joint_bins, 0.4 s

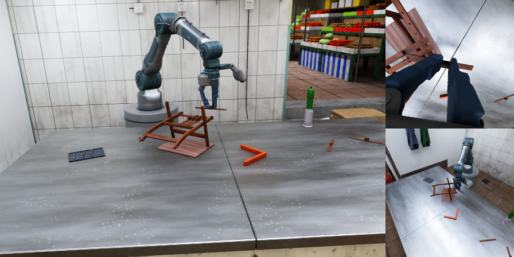R joints -32 34 80 4 69 19, 539 339 175, -7 3 -100, -21 98 4, 17. Torso joints 55. Base. Camera 1906 202 534, -95 3 -32, 4 100 -3

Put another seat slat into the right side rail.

160 119 140 140 135 5 33 128 128 128 128
